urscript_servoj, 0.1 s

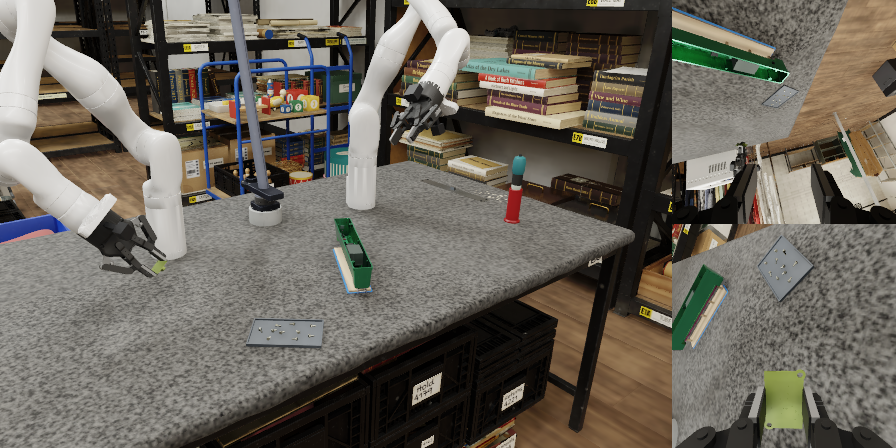R joints -72 40 -25 111 -24 59 79, 366 -470 134, 21 65 -73, 29 -75 -59, 29. L joints -58 21 -66 115 -46 44 -61, 458 132 336, 24 -77 -59, 96 11 26, 46. Camera 1412 -773 628, -75 55 -37, 59 81 1
servoj([-1.2636, 0.6922, -0.4417, 1.9341, -0.4198, 1.0275, 1.3721]) # right
rq_move(167) # right
servoj([-1.0209, 0.3707, -1.1496, 2.0038, -0.8049, 0.7754, -1.0578]) # left
rq_move(118) # left

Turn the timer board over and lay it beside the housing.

servoj([-1.2516, 0.7232, -0.5005, 1.9881, -0.4844, 1.0271, 1.4024]) # right
rq_move(255) # right
